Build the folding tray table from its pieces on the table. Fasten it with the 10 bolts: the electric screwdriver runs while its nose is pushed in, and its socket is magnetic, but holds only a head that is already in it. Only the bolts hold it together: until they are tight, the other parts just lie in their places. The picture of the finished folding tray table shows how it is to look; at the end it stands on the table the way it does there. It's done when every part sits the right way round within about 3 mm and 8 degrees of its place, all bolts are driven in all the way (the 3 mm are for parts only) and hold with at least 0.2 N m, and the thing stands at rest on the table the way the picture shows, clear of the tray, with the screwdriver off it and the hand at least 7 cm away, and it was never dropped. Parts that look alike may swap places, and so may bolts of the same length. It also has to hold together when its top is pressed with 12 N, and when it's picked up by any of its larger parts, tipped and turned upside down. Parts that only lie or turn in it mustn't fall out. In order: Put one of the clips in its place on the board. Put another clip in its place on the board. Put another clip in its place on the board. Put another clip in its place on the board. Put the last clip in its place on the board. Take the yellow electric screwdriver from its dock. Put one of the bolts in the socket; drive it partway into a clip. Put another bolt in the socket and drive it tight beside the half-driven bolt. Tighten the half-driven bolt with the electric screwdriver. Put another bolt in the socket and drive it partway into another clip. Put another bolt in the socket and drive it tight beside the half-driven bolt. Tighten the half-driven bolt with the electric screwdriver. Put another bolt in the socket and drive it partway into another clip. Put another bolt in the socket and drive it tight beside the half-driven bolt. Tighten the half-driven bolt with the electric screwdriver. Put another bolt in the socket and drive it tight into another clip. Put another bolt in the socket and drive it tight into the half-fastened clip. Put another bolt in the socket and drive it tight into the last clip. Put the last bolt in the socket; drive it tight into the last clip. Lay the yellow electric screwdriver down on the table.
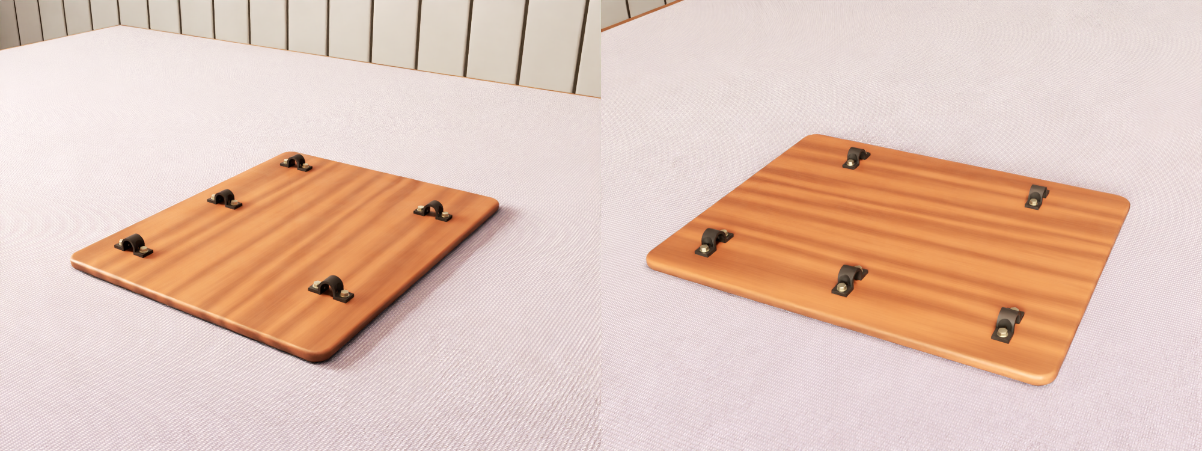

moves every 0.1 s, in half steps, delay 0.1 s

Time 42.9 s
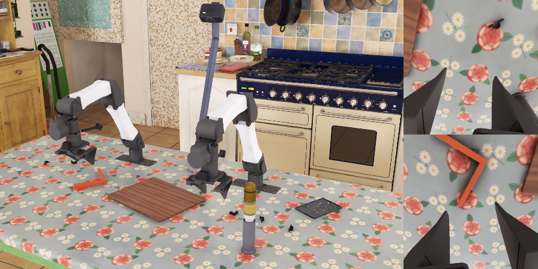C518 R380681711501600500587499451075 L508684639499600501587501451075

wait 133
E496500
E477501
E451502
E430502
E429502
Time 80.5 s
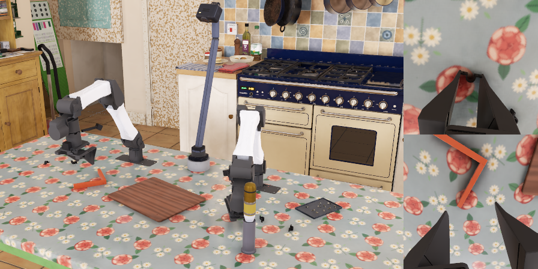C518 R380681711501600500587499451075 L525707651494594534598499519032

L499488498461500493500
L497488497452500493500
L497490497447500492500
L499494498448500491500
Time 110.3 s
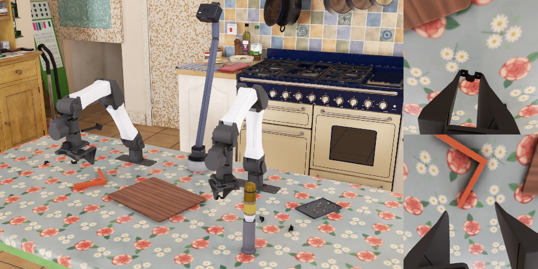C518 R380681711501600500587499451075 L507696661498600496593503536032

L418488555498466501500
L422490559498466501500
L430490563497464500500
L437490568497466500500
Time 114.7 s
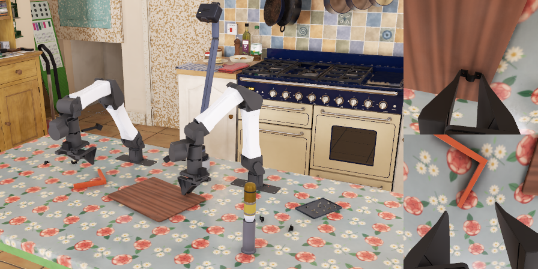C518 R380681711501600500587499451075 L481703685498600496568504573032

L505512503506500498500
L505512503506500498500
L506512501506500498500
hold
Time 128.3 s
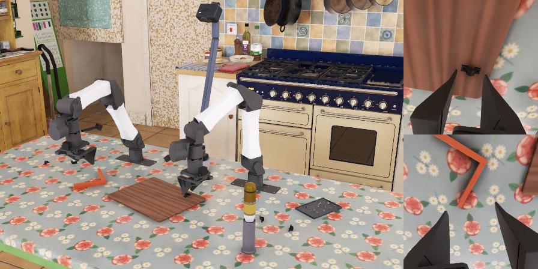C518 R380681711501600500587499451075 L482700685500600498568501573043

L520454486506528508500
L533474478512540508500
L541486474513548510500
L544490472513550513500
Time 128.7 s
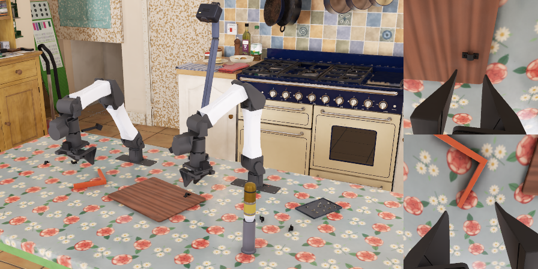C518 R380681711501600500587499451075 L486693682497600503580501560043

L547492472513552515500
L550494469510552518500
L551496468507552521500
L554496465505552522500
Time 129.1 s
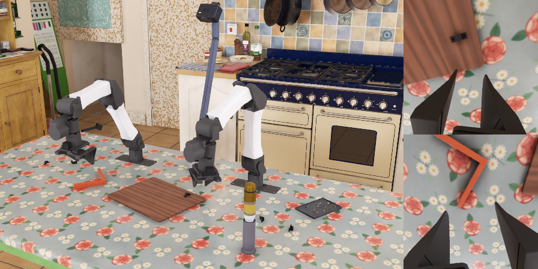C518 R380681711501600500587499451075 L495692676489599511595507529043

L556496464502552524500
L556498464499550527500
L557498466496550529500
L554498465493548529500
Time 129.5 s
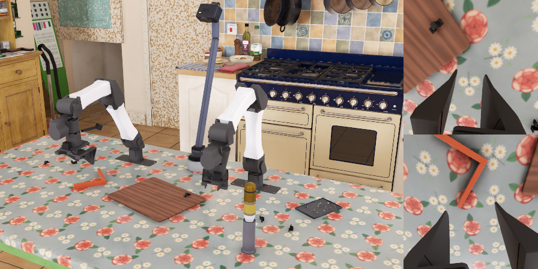C518 R380681711501600500587499451075 L508692668477596516596525489043

L555498463489546530500
L555496463483546530500
L558494460479546531504
L555494460476544530500
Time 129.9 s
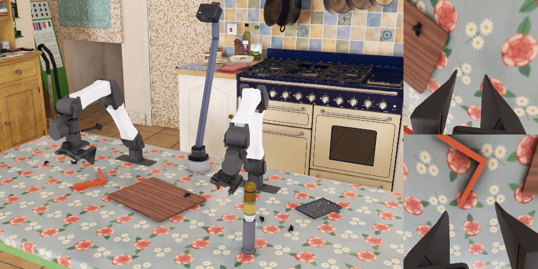C518 R380681711501600500587499451075 L518692662466593516584538460043

L554496458473544530497
L555498460470544530500
L557500459468542527500
L555504460464538525500
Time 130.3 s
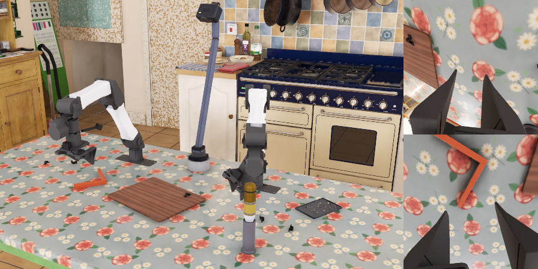C518 R380681711501600500587499451075 L530691654453588511559540430044

L552506460459538523500
L551510461457536523500
L550514464454536520500
L545520470459530516500
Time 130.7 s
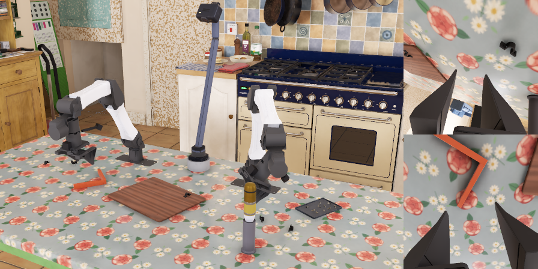C518 R380681711501600500587499451075 L541692645442582500532523408044

L539528475465524511500
L524538482478514508500
L511544491488506505500
L503542497495502504500
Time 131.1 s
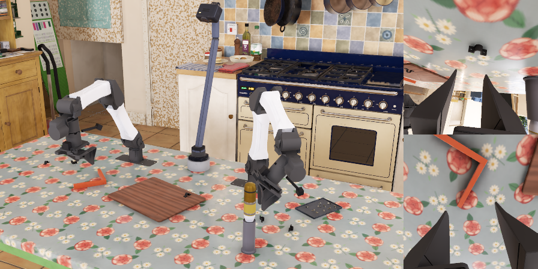C518 R380681711501600500587499451075 L549697639436576491514500401044

L500532500
L499522498
hold
hold
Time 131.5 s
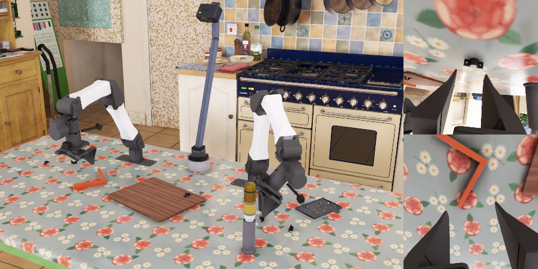C518 R380681711501600500587499451075 L549702639436576491513499401044

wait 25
L497508500
L497514500
L497520500501502504500
L497524500502502506500
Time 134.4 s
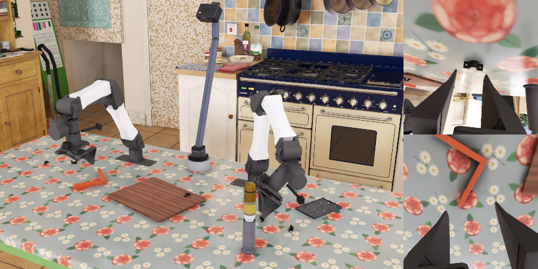C518 R380681711501600500587499451075 L549703640436576491513499401044

L497524497
L499520496
L500516497498500504500
hold
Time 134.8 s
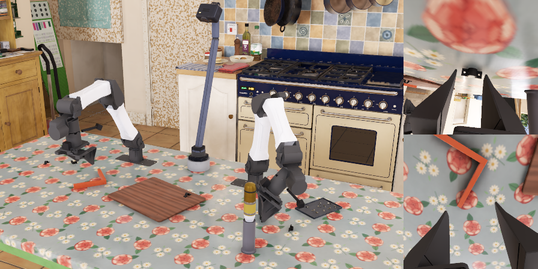C518 R380681711501600500587499451075 L549706639435575492512500401044

hold
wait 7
L497508500500500503497
hold
hold
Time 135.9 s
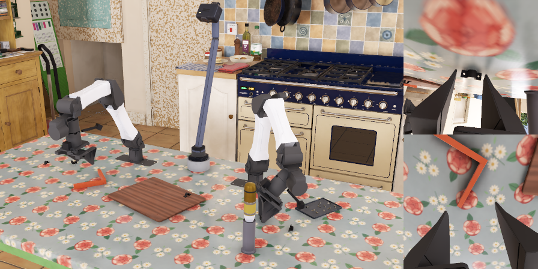C518 R380681711501600500587499451075 L549706639434575492512500401041

L498506501500500503497
hold
L499508498500500503497
hold
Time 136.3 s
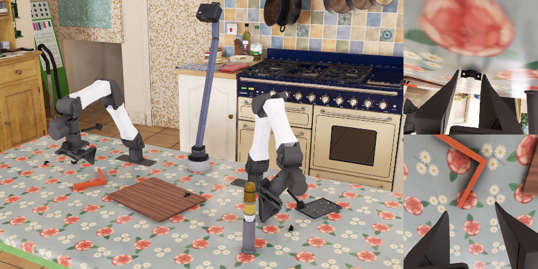C518 R380681711501600500587499451075 L549706639434575492512500401035

L497506500500500503497
hold
L498506501500500503497
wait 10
L499502498500500500500
L499490496498500494500
L501484494499500483500
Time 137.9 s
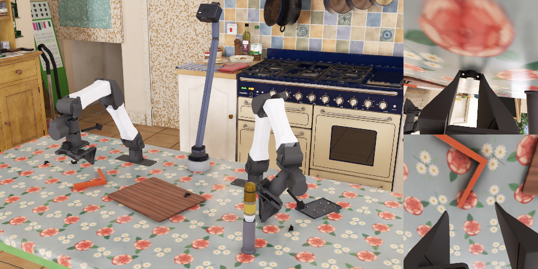C518 R380681711501600500587499451075 L549706639434575493512500401032

L497484497500500469500
L498484494500500459500
L499482486497500453500
L500486487499500449500
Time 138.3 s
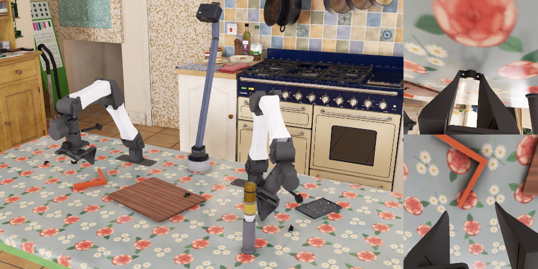C518 R380681711501600500587499451075 L548705639448585495512501401032

L500494490502500449500
L500498490503498451500
L500496490503498451500
L498498494506500451500
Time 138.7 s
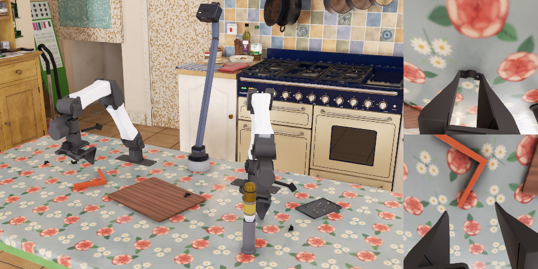C518 R380681711501600500587499451075 L548705640479598499512502401032

L497502500508500450500
L497504500508500450500
L499506498506500451500
L499506498504500458500
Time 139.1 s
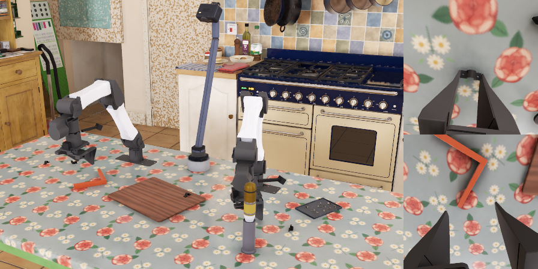C518 R380681711501600500587499451075 L547705639512599503512502401032

L499506498504500471500
L500508500502500483500
L500510500
L500512500
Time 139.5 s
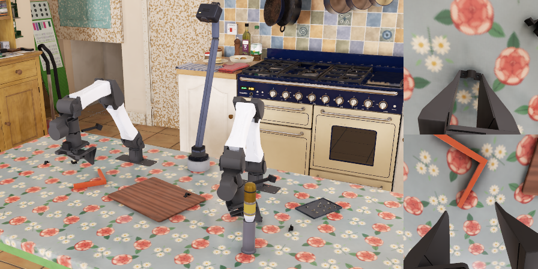C518 R380681711501600500587499451075 L547707639531595505513501401032

hold
hold
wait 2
L501508502500500497512
hold
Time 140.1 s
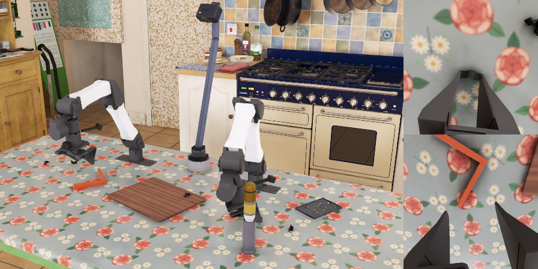C518 R380681711501600500587499451075 L547707639532595505512501401032

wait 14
L501506502
L502490499497498500500
L500474497494494502503
L500468500488480507500
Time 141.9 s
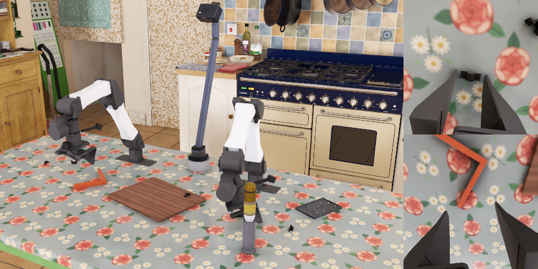C518 R380681711501600500587499451075 L548706639532595505513501401045

L501470502480466511492
L504474505473454514500
L505478506470446517500
L505486509471442519500
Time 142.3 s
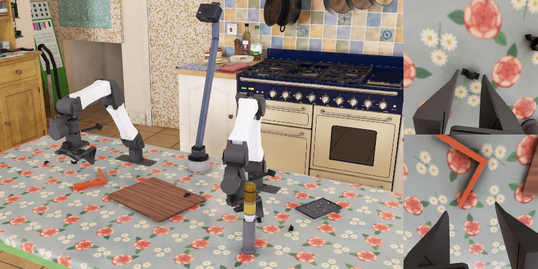C518 R380681711501600500587499451075 L548702640524597498541488409039

L502492509474442519495
L498496507474442519500
L497494503472442520500
L496494498472442520500
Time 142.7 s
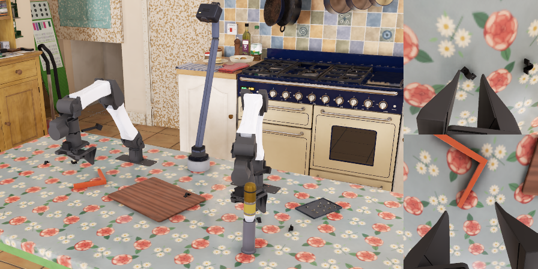C518 R380681711501600500587499451075 L549701642516598490573481434034

L495494497474442522495
L493494495475444523500
L494494492475444523500
L494496489473444524500
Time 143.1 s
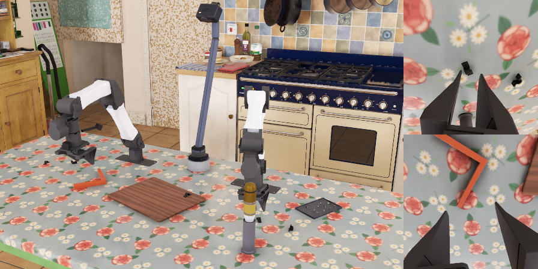C518 R380681711501600500587499451075 L548700641509598480592484465029

L494498487475444526496
L495500488478450526500
L494504489479456522500
L494510492487470516500
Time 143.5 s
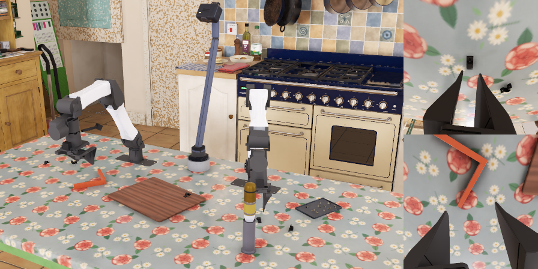C518 R380681711501600500587499451075 L547700639504595468600496501025

L496514493493482511500
L499510496
hold
hold
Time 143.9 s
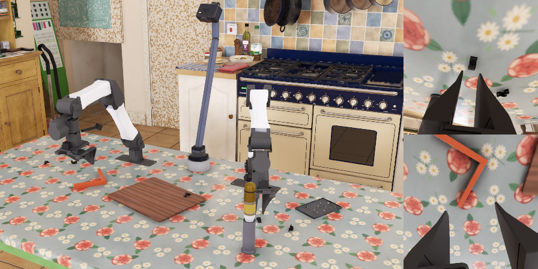C518 R380681711501600500587499451075 L547702638503594465599501511025

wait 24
L500508500498498501500
L503516500502498499500
L503522500503498497500
L500526500502496496500
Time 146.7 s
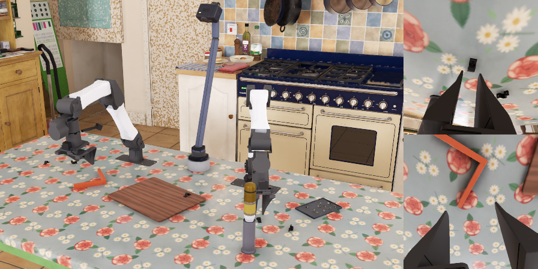C518 R380681711501600500587499451075 L547703639504594465599500511025

L500526500502496496500
L500524503
L501518502
hold
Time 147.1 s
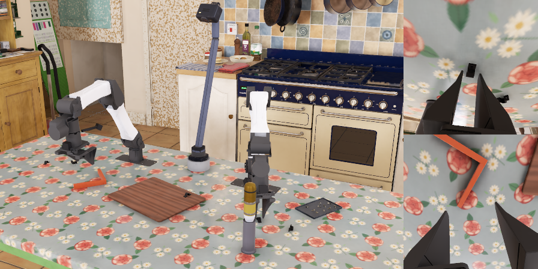C518 R380681711501600500587499451075 L547706638505594466599499513025

L500510500
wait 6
L501508502502498499496
hold
hold
hold
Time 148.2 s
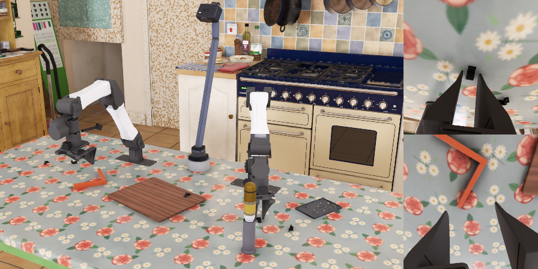C518 R380681711501600500587499451075 L547707638505594466599499513025

hold
L500508500500498497496
hold
L501508502502500499496
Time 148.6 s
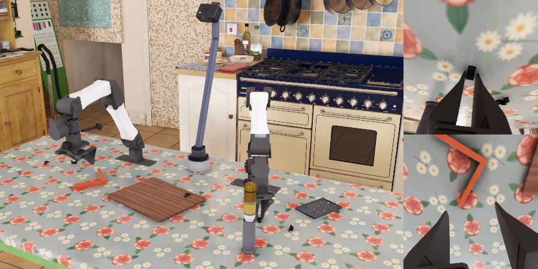C518 R380681711501600500587499451075 L547707638506594466599499513017

hold
L500508503502500499497
hold
L501508502502500499497
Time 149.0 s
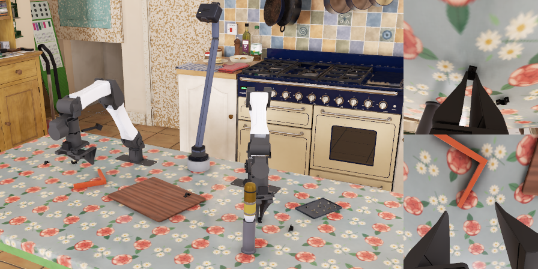C518 R380681711501600500587499451075 L547707638506594466599499513011

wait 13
L500496500
L500476497497500500500
L501454494
L498436491494500499500
L487436487494504499500
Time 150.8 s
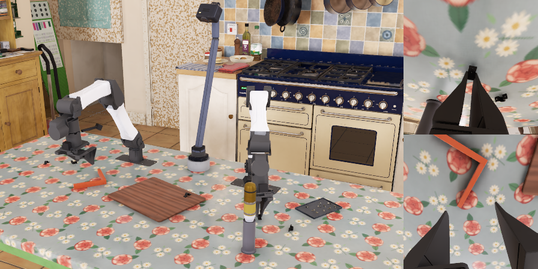C518 R380681711501600500587499451075 L547703639506594467599499513011

L474450485499506498500
L455466480502512499500
L440478474502516499500
L430488475502518499500
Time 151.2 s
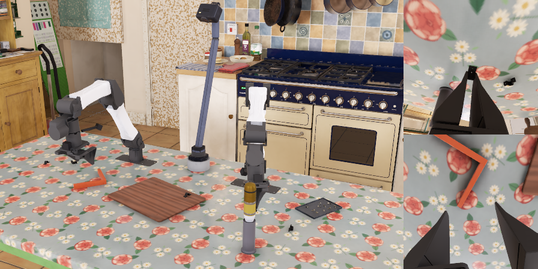C518 R380681711501600500587499451075 L539694635503594465600499505011

L426492476502518499500
L421492480502518499500
L419492484502518499500
L419492489502518499500
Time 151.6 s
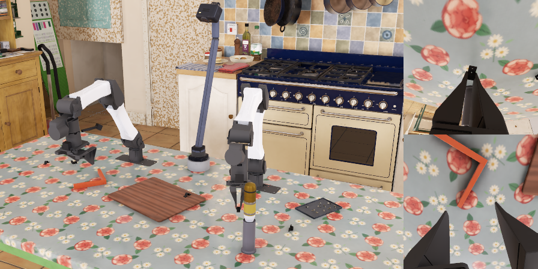C518 R380681711501600500587499451075 L523692630497594465600500492011

L417494493500518497500
L415496497502518496500
L413496502503518497500
L411496506502518499500
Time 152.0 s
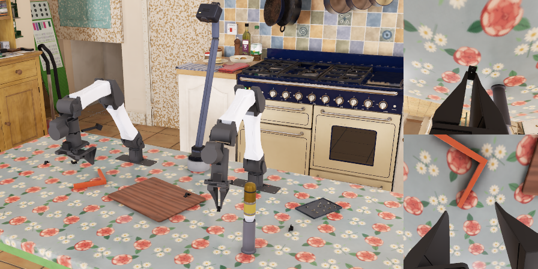C518 R380681711501600500587499451075 L509691629493594466598500480011

L409498513500518497500
L409500518500518497500
L408500524500518497500
L408500529500518497500
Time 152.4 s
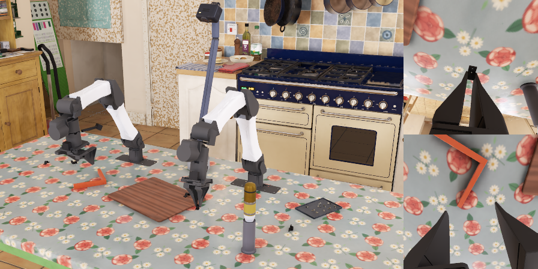C518 R380681711501600500587499451075 L491690632488593466594500467011

L407502535500518497500
L408504539500518497500
L412506544500518497500
L414508550500518497500
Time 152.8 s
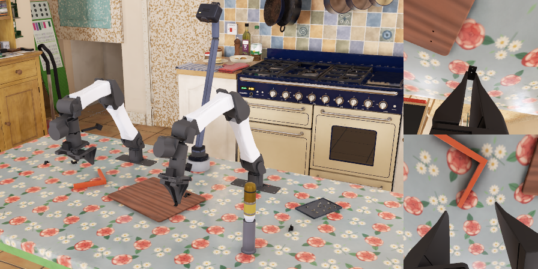C518 R380681711501600500587499451075 L470690640483593468588501453011

L418512555500518497500
L422512559500518497500
L420510563500518497500
L422508569500516497500
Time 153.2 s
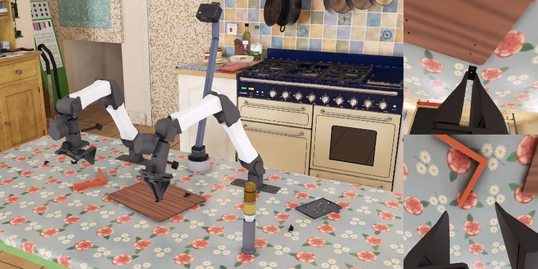C518 R380681711501600500587499451075 L454691651478593471581501442011

L423512576500518497500
L432518574500516497500
L438524564499514498500
L456536547499510498500
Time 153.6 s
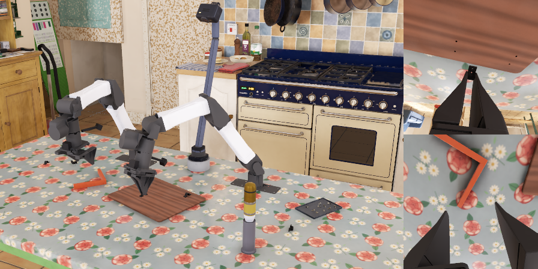C518 R380681711501600500587499451075 L441693664474593474575502434011

L482552528
L496556514499502496500
L504552507499500496500
L503536503
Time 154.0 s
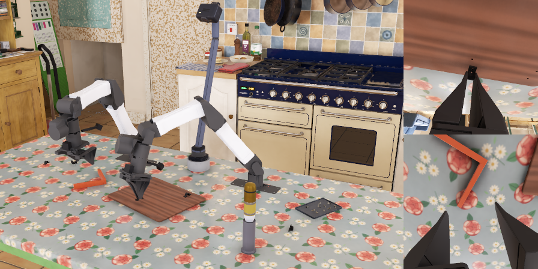C518 R380681711501600500587499451075 L437700669474593475572501430011

hold
L501516502
hold
hold
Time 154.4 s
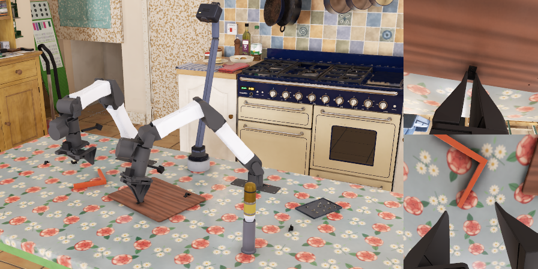C518 R380681711501600500587499451075 L438703669474593475572501430011

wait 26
L497508500
L494506499
L492504499
hold
L496504501
L497506503
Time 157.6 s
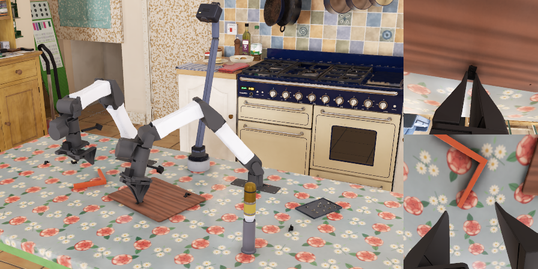C518 R380681711501600500587499451075 L437703669474593475572501430011

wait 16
L497504500499498498500
L497500500500496500500
L497498500501496502500
L498496501
L500496503500498503500
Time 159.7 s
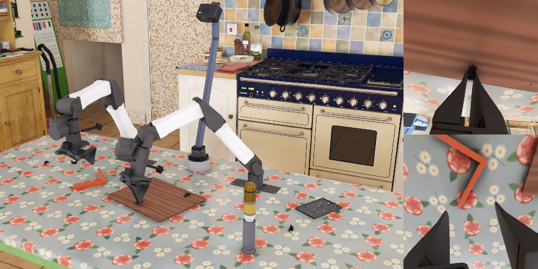C518 R380681711501600500587499451075 L437702669474593475573502431011

hold
L500496503
hold
hold
L497490500500498503500
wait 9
L497496500500498500500
L500504500500500500500
L502508499502500499500
L500512503
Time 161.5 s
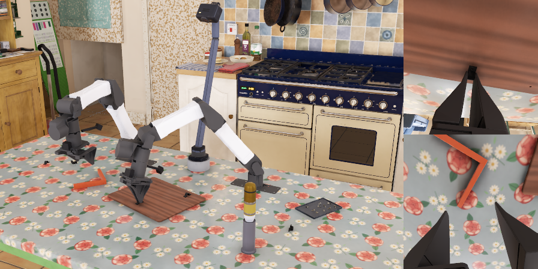C518 R380681711501600500587499451075 L437703669474593475573502431011

L501514502500500497500
L503518500
L503518500502500496500
hold
hold
hold
L501514502
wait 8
L500500500500500500500
L496482495498500504500
L492474496498502507500
L489474496496504508500
